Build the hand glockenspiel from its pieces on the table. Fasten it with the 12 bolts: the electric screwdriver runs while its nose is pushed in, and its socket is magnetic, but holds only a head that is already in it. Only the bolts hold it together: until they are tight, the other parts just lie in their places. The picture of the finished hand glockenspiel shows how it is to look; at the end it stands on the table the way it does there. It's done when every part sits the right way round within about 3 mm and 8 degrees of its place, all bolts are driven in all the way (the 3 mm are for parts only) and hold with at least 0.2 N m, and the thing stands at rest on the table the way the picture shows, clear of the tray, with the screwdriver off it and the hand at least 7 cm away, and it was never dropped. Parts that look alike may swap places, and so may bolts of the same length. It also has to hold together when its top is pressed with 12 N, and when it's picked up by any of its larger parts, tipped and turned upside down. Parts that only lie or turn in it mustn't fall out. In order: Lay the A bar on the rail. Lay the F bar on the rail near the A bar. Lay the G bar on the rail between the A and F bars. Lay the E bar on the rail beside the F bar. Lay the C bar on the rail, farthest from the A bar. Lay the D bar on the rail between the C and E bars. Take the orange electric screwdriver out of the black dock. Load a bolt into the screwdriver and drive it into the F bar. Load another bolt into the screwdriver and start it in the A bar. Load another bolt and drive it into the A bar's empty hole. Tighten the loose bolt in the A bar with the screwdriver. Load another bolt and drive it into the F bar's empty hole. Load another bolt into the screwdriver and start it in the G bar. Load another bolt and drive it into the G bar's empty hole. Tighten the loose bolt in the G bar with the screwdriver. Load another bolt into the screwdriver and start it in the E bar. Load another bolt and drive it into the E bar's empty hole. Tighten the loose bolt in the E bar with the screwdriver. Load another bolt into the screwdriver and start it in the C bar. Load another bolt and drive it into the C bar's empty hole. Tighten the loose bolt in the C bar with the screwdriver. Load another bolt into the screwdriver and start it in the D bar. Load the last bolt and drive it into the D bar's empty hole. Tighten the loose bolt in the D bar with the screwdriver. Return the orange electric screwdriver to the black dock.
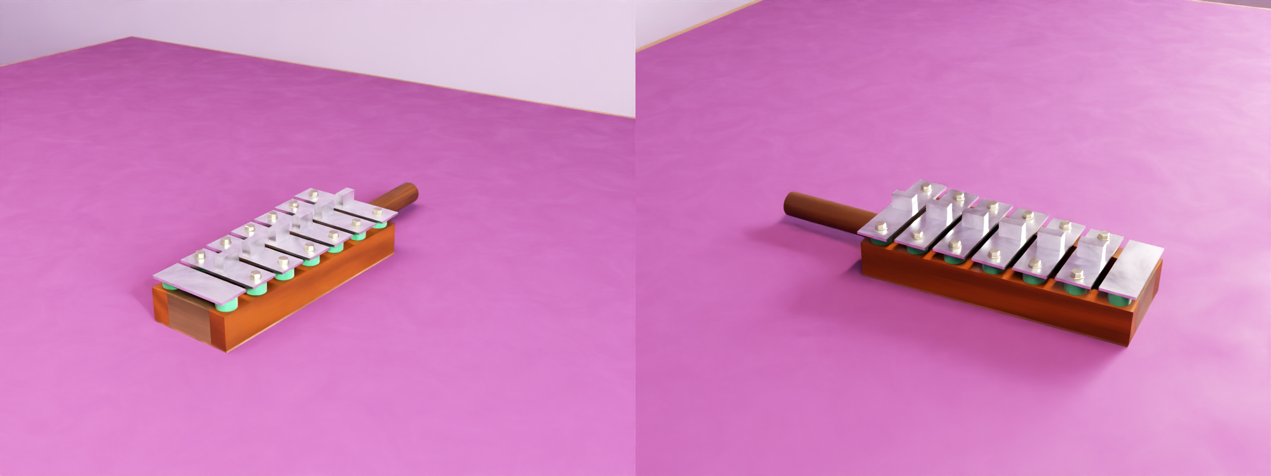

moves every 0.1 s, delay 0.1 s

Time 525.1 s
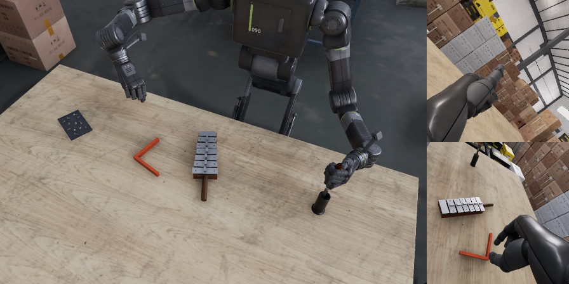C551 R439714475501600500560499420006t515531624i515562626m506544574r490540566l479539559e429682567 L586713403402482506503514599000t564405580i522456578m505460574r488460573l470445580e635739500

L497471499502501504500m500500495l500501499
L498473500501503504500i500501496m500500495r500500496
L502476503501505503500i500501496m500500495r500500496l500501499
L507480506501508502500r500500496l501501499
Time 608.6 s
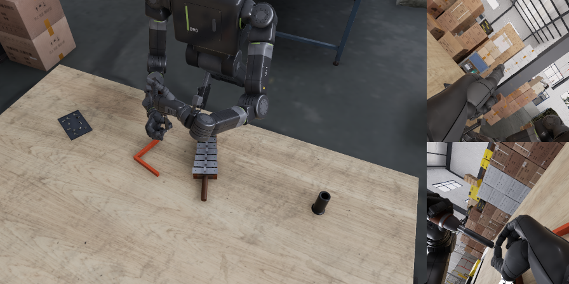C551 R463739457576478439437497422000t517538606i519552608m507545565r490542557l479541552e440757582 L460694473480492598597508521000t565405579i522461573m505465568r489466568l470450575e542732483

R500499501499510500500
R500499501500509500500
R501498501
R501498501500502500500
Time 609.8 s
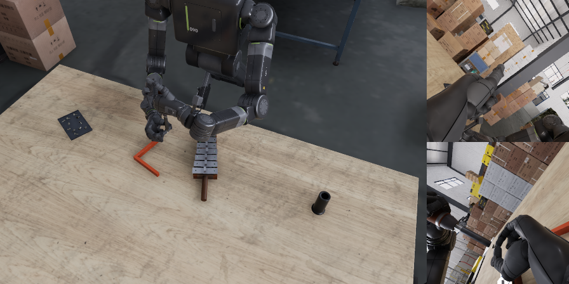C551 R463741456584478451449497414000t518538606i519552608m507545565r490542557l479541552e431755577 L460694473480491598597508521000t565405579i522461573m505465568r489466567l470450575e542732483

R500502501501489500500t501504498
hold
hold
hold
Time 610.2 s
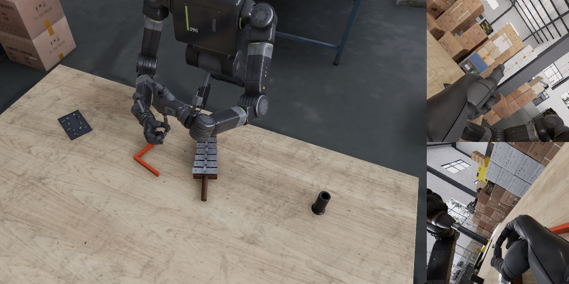C551 R463742457590478462461497408000t518538606i519552608m507545565r490542557l479541552e426753575 L460694473480491598597509521000t565405579i522461573m505465568r489466567l470450575e542732483

hold
R500499500
hold
hold
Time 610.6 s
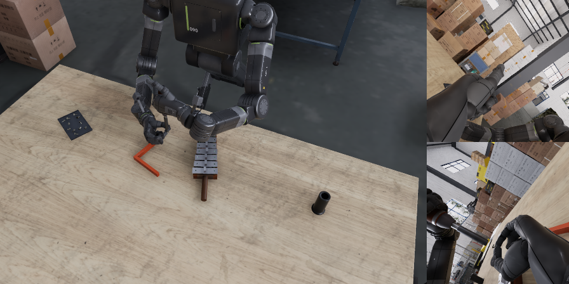C551 R463742456590478462461497408000t518538606i519552608m507545565r490542557l479541552e426753575 L460694473480491598597509521000t565405579i522461573m505465568r489466567l470450575e542732483

hold
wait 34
Rt502504498
hold
hold
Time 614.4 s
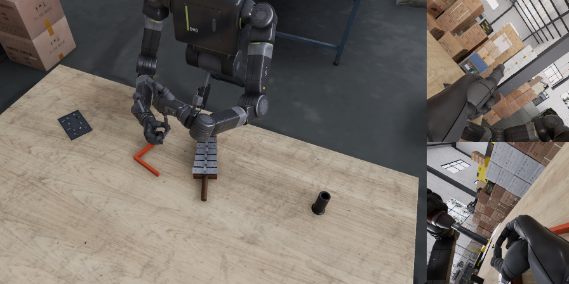C551 R463742456590478462461497408000t518538606i519552608m507545565r490542557l479541552e426753575 L460694473480491598597509521000t565405579i522461573m505465568r489466567l470450575e542732483

Rt501504498
hold
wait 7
Rt500504498
hold
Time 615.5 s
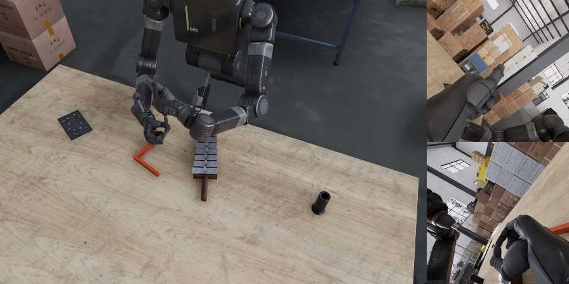C551 R463742456590478462461497408000t519538606i519552608m507545565r490542557l479541552e426753575 L460694473480491598597509521000t565405579i522461573m505465568r489466567l470450575e542732483

hold
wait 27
L501497501500500501500
L503495500500500502500
L508494498501500505500
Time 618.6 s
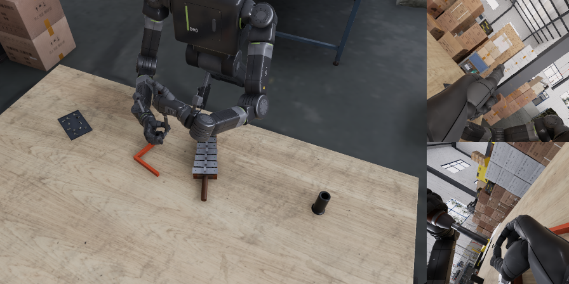C551 R463742456590478462461497408000t518538606i519552608m507545565r490542557l479541552e426753575 L460694473480491598597509521000t565405579i522461573m505465568r489466567l470450575e542732483

L512495497502500508500
L515498496503500509500
L514501496503500508500
L510504497502500505500
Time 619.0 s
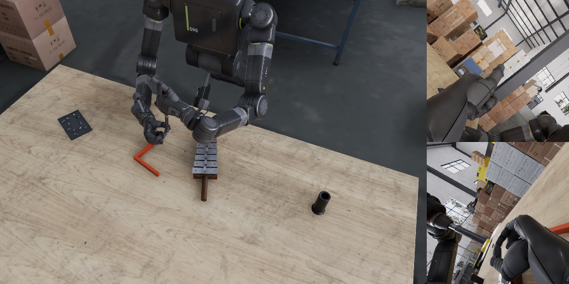C551 R463742456590478462461497408000t518538606i519552608m507545565r490542557l479541552e426753575 L465692471481485597596518522000t565405579i522461573m505465568r489466567l470450575e543734486

L505505498501500503500
L501505500
L499504502
hold
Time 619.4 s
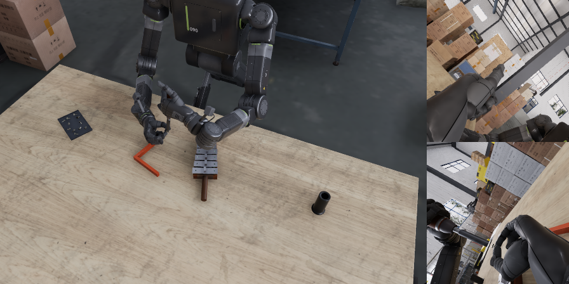C551 R463742456590478462461497408000t518538606i519552608m507545565r490542557l479541552e426753575 L467695470481482597595522522000t565405579i522461573m505465568r489466567l470450575e543736487

hold
hold
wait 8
Rt500504498
hold
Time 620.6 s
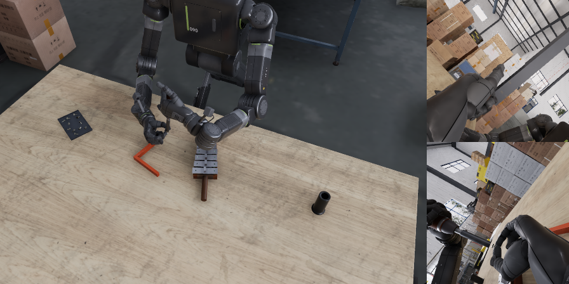C551 R463742456590478462461497408000t518538606i519552608m507545565r490542557l479541552e426753575 L467695470481483597595521522000t565405579i522461573m505465568r489466567l470450575e543736487

hold
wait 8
Rt499504497
hold
hold
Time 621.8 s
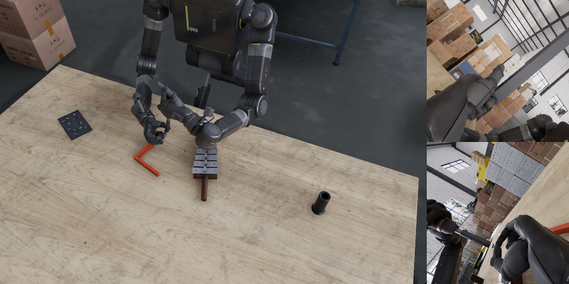C551 R463742456590478462461497408000t518538606i519552608m507545565r490542557l479541552e426753575 L467695470481483597595521522000t565405579i522461573m505465568r489466567l470450575e543736487

hold
hold
Rt501504498
hold
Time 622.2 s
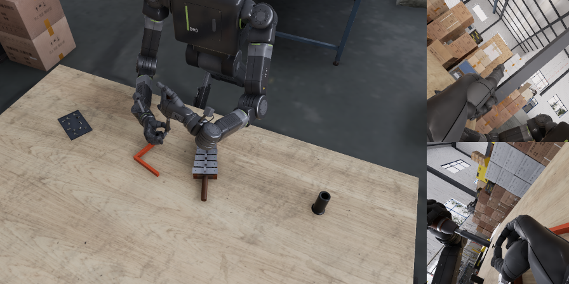C551 R463742456590478462461497408000t517538606i519552608m507545565r490542557l479541552e426753575 L467695470481483597595521522000t565405579i522461573m505465568r489466567l470450575e543736487

hold
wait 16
R500498501500499500500
R501498503500494500500
R501497506501488499500
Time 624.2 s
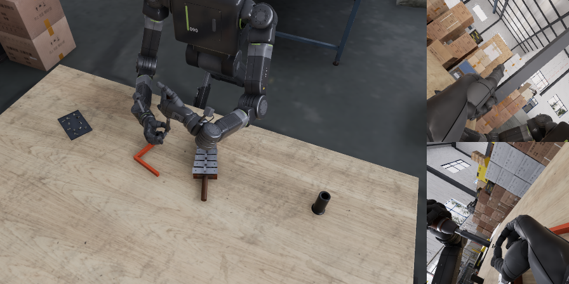C551 R463742457590478463462498408000t517538606i519552608m507545565r490542557l479541552e425753574 L467695470481483597595521522000t565405579i522461573m505465568r489466567l470450575e543736487

R501497505502483498500
R500499502503482498500
R500500499503481499500
R500500498503481499500
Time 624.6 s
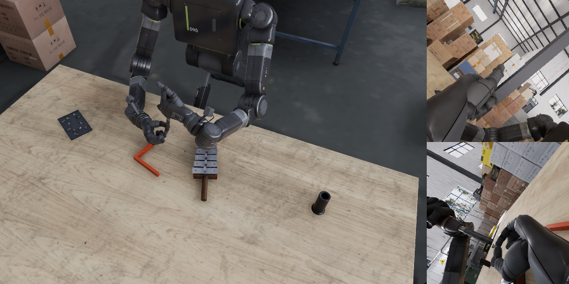C551 R463742458596476484483501401000t517538606i519552608m507545565r490542557l479541552e417749567 L467695470481483597595521522000t565405579i522461573m505465568r489466567l470450575e543736487

R500498498502482499500
R501499498502482499500
R501499498502482498500
R501499498503482499500
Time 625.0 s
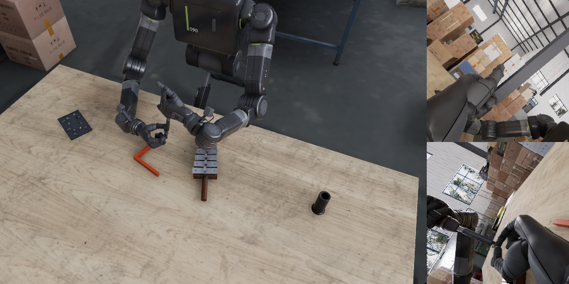C551 R463742458596474508509505401000t517538606i519552608m507545565r490542557l479541552e415743554 L467695470481483597595521522000t565405579i522461573m505465568r489466567l470450575e543736487

R501499498503481499500
R501498497502482499500
R501497498501487499500
R500497500
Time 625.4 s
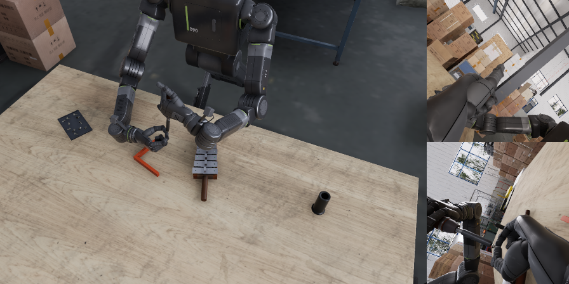C551 R463742458591472530534508406000t517538606i519552608m507545565r490542557l479541552e417735540 L467695470481483597595521522000t565405579i522461573m505465568r489466567l470450575e543736487

R500497502
hold
R500498501500500500500
hold
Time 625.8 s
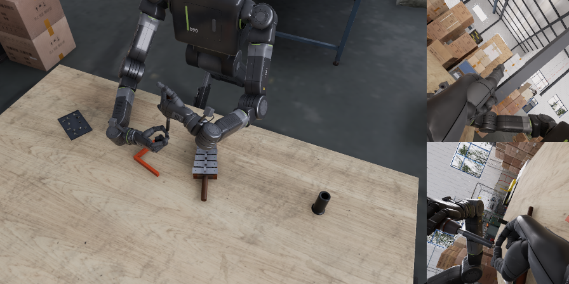C551 R463741458590472533537508407000t517538606i519552608m507545565r490542557l479541552e417735540 L467695470481483597595522522000t565405579i522461573m505465568r489466567l470450575e543736487

R501498501499503500500
R501498502499506500500t501504498e493507513
R500498503499509501500
R500498502498510501500
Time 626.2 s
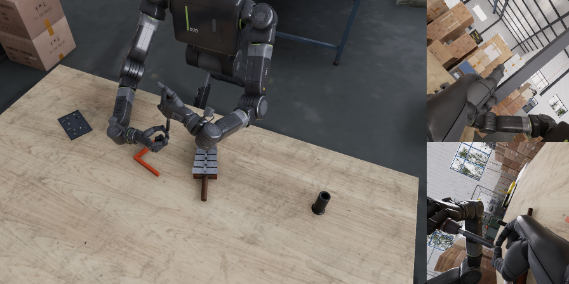C551 R464741458592472529532507405000t518538606i519552608m507545565r490542557l479541552e415737544 L467695470481483597595521522000t565405579i522461573m505465568r489466567l470450575e543736487

R500498502498510501500
R500498501498510500500
R499498501499510500500
R499499501499510501500
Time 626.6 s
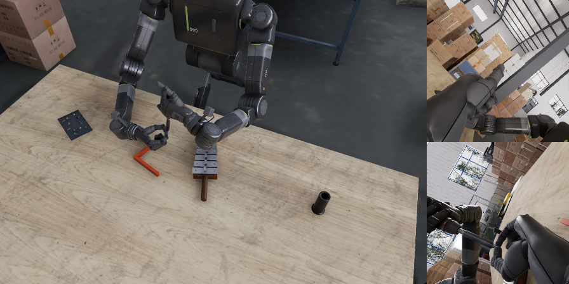C551 R464741458595473516518505402000t518538606i519552608m507545565r490542557l479541552e414741552 L467695470481483597595521522000t565405579i522461573m505465568r489466567l470450575e543736487

R500499502498510501500
R501499502498510501500
R501499502498510500500
R501498502499509500500
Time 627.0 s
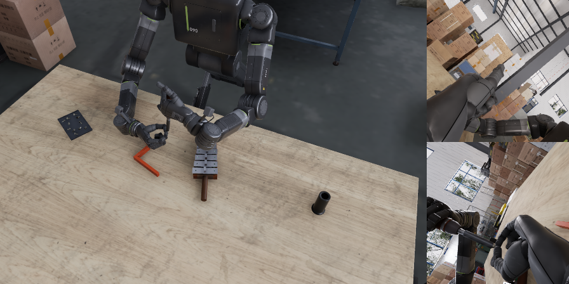C551 R463741457597475502502503400000t518538606i519552608m507545565r490542557l479541552e415745558 L467695470481483597595521522000t565405579i522461573m505465568r489466567l470450575e543736487

R501499502499509500500
R500498502498510501500 Lr500499497
R500498502498510501500
R500498503498510501500
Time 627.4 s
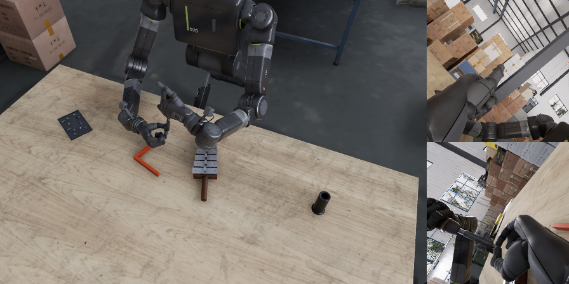C551 R463741457597476491490501400000t518538606i519552608m507545565r490542557l479541552e417748564 L467695470481483597595521522000t565405579i522461573m505465568r489466567l470450575e543736487

R500499502499510500500
R500499501499510500500 Li500500497
R500499501498509501500
R500500501498509501500
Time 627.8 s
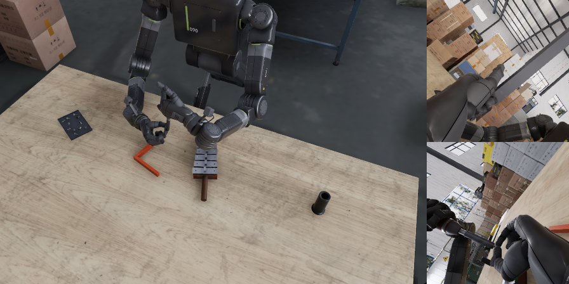C551 R463740457595476478477499403000t518538606i519552608m507545565r490542557l479541552e421751570 L467695470481482597595521522000t565405579i522461573m505465568r489466567l470450575e543736487

R501500501498510501500e510506511
R501499501498510500500 L501498501
R501499502498510500500
R501499502499510500500 Lm500499496
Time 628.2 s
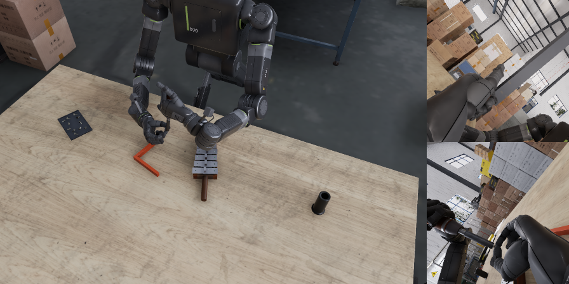C551 R463741457591476466464496407000t518538606i519552608m507545565r490542557l479541552e426753574 L467695470481483597595522522000t565405579i522461573m505465568r489466567l470450575e543736487

R501499501499510501500
R501499501498510501500
R500499502498510501500 Lr500499497
R500499502498509500500
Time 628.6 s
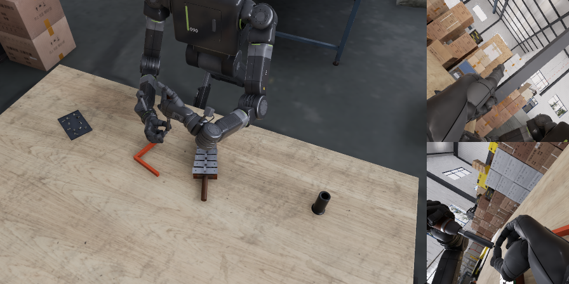C551 R463741456585477454451494413000t518538606i519552608m507545565r490542557l479541552e433756578 L467695470481483597595522522000t565405579i522461573m505466568r489466567l470450575e543736487

R500499502498509500500
R500499502498510500500 Li500500497
R500498501499507501500
R501498501
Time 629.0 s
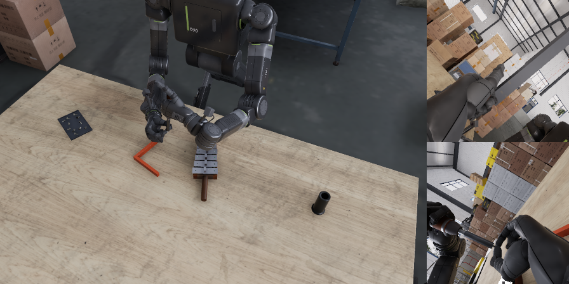C551 R463741456579476443440492421000t518538606i519552608m507545565r490542557l479541552e442757580 L467695470481483597595522522000t565405579i522462573m505466568r489466567l470450575e543736487

R500499501500501500500
hold
R499501501500497499500
R499502500501492499500
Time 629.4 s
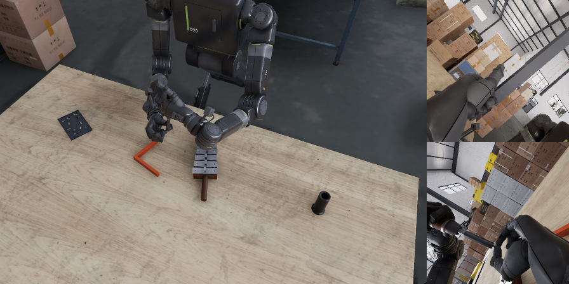C551 R463741456578476442439492421000t518538606i519552608m507545565r490542557l479541552e442757580 L467695470481483597595522522000t565405579i522462573m505466568r489466567l470450575e543736487

R499504500502488499500
R498505500502488500500
R498505500502488499500
R498504501502488499500
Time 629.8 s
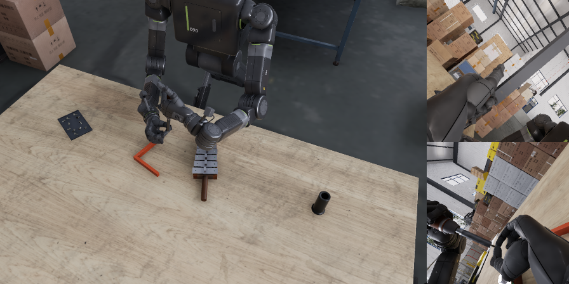C551 R462743456586476454452494413000t518539605i519551607m507545565r490542557l479541552e432756577 L467695470481483597595522522000t565405579i522462573m505466568r489466567l470450575e543736487

R499503501501491500500t500502499i501496498
hold
R501499501500499500500
Rt500503499
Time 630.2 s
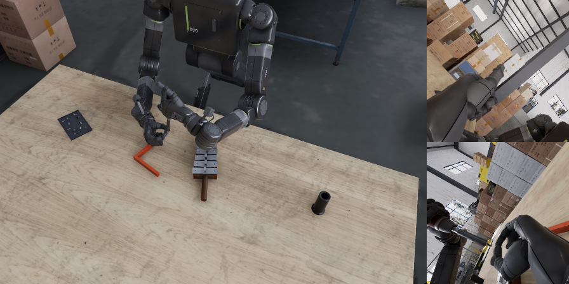C551 R462744457590476463461496408000t518539605i520550607m507545565r490542557l479541552e429754574 L467695470481483597595522522000t565405579i522462573m505466568r489466567l470450575e543736487

hold
hold
hold
hold
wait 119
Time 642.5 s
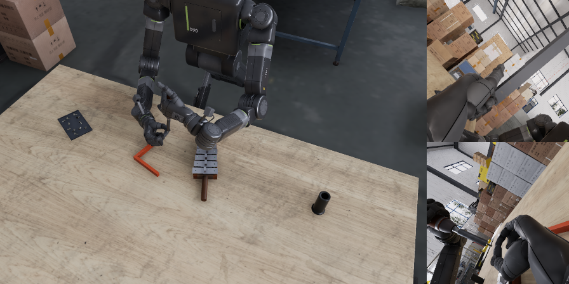C551 R462744457590476463461496408000t518539606i520550607m507545565r490542557l479541552e429754574 L467695470481483597595521522000t565405579i522462573m505466568r489466567l470450575e543736487

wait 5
R499499502 L501498501
R497500503 L504498500
R495502504500499501500e493498502 L511498499499498499500
R493505505500498502500 L521500499499495498500
R494507504500497505500 L532504500498492496500
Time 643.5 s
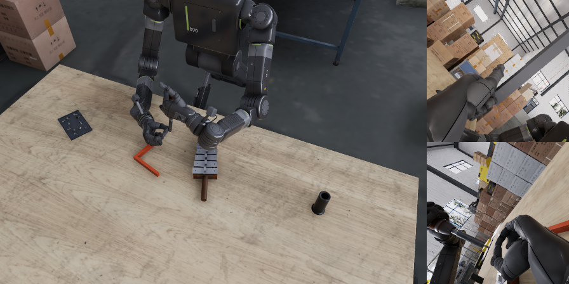C551 R460745458591478464462496408000t518539606i520550607m507545565r490542557l479541552e427754575 L471695469478483596595520525000t565405579i522462573m505466568r489466567l470450575e547737488

R500507503500495509500 L541512501498489495500
R508504501499493513500 L545520502498487494500
R513502499499491516500 L546527502498486494500r500499497
R516501499499490518500 L543532502498486494500
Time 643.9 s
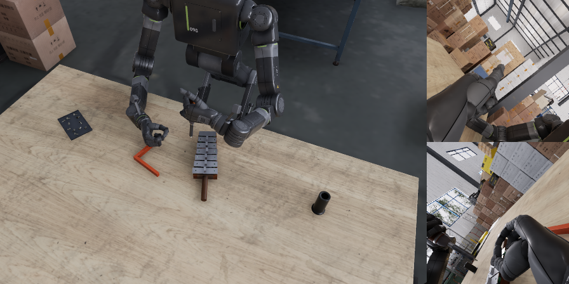C551 R463748458596493473472490405000t518539606i520550607m507545565r490542557l479541552e420751572 L487703469460488591590514541000t565405579i522462573m505466568r489466567l470450575e566742497

R517501499500490519500 L535533501498488495500
R518501498500490518500 L525530501498492496500i500500497
R518501497499490518500 L514524500499496497500
R518502497499489518500e479480475 L506517500499498498500
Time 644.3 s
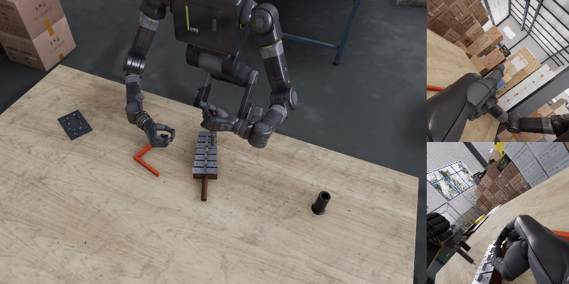C551 R471750458598518486489484402000t518539606i520550607m507545565r490542557l479541552e411745564 L498716468448492585585509553000t565405579i522462572m505466567r489467567l470450575e578744507

R518502497500489518500 L501511500
R518502497500490518500 L500505501
R519502498499490518500 L499501501
R520502498499490518500
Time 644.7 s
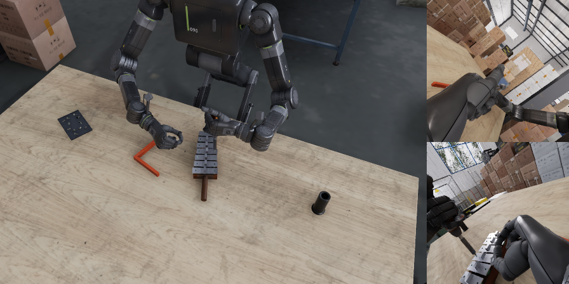C551 R478753457591541500508483402000t518539606i520550607m507545565r490542557l479541552e405737554 L499720468447492585584509553000t565405579i522462572m505466567r489467567l470450575e578745508

R520502498499490519500
R520502498499490519500
R519502498499490518500
R519502498500490518500
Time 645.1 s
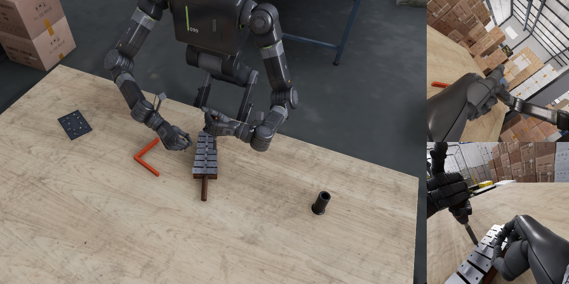C551 R486755456577563512526486404000t518539606i520550607m507545565r490542557l479541552e404728542 L499720468448492585584509553000t565405579i522462572m505466567r489467567l470450575e578745508

R519502498500490518500
R521502498499489518500
R522504499499490518500
R520506499499492516500e517482475
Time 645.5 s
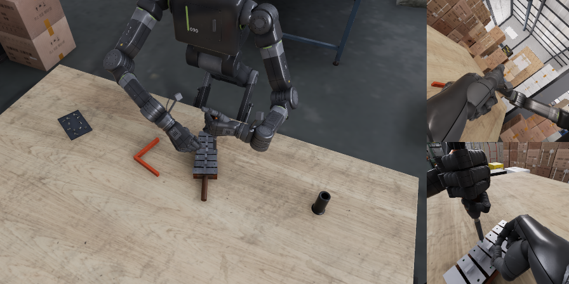C551 R494758455556580521542495409000t518539606i520550607m507545565r490542557l479541552e409720530 L499720468448492585584509553000t565405579i522462572m505466567r489467567l470450575e578745508

R517509500499493512500
R512509501500495508500
R507508502500498504500
R503504502
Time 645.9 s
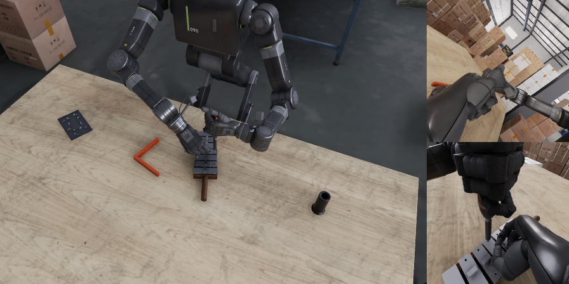C551 R499762455544586525549500413000t518539606i520550607m507545565r490542557l479541552e415717525 L499719468448492585584509553000t565405579i522462572m505466567r489467567l470450575e578745508

R501502502
hold
hold
hold
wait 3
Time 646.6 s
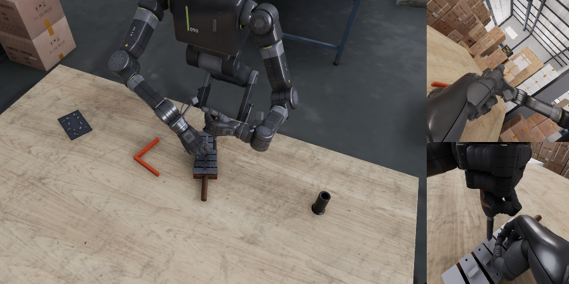C551 R499763455544586524548500412000t518539606i520550607m507545565r490542557l479541552e415717525 L499719468447493585584509553000t565405579i522462572m505466567r489467567l470450575e578745508

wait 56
L500499502
L501500502
L501501502
hold
L499500501
hold
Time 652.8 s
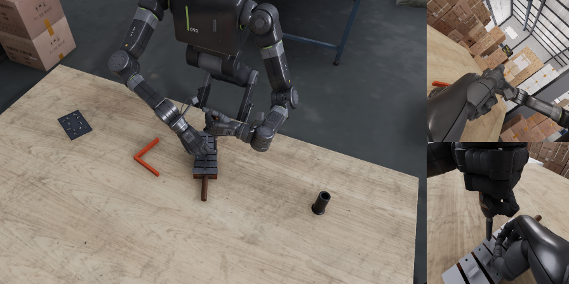C551 R499763455544586524548500412000t518539606i520550607m507545565r490542557l479541552e415717525 L499720468447493585584509553000t565405579i522462572m505466567r489467567l470450575e578745508

L499500501
L501499501
L501499502
L500498503
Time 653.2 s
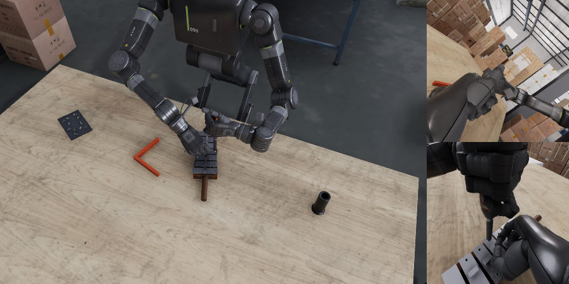C551 R499763455544586524548500412000t518539606i520550607m507545565r490542557l479541552e415717525 L499721468448492585584509553000t565405579i522462572m505466567r489467567l470450575e578745508

hold
L498498502
L497498501
Lr500499497
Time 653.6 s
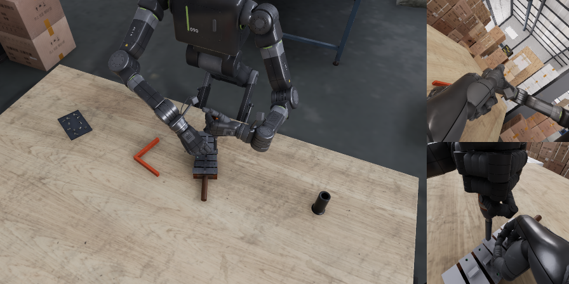C551 R499763455544586524548500412000t518539606i520550607m507545565r490542557l479541552e415717525 L499721469447493585584509553000t565405579i522462572m505466567r489467567l470450575e578745508

L499498500
L500498500
hold
L500499502
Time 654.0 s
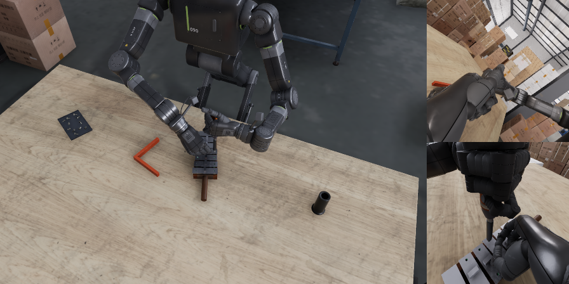C551 R499763455544586524548500412000t518539606i520550607m507545565r490542557l479541552e415717525 L499720468448492585584509553000t565405579i522462572m505466567r489467567l470450575e578745508

hold
L500500502
hold
hold
